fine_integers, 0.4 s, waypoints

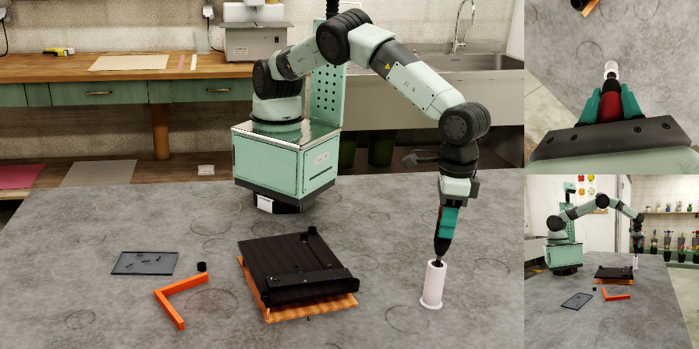R 201 561 195, 0 -2 -100, -91 -42 1, 34. Camera 1141 840 712, -71 -58 -40, -63 78 0
20136,56104,19485,26402,-16773,128,3359

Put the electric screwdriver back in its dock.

20111,56141,16376,26405,-16778,114,31
